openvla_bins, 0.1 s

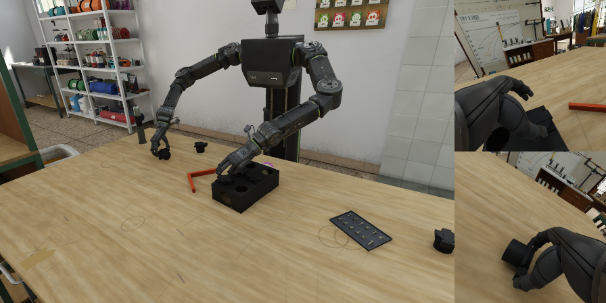R -321 2 1332, 21 93 29, -62 36 -70, 57, tips 12 5 105, 20 74 106, 6 75 105, -9 34 49, -18 33 45. L -7 67 956, -47 67 57, 65 -19 74, 57, tips 12 -4 104, 20 -74 105, 6 -75 105, -9 -34 55, -17 -33 50. Base. Camera 577, -5 -91 -42

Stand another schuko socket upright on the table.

127 123 125 130 125 130 133 128 128 128 128 128 128 128 128 128 128 128 127 128 128 128 128 128 128 128 128 128 181 128 128 128 128 128 128 128 128 128 128 128 128 128 128 128 128 128 128
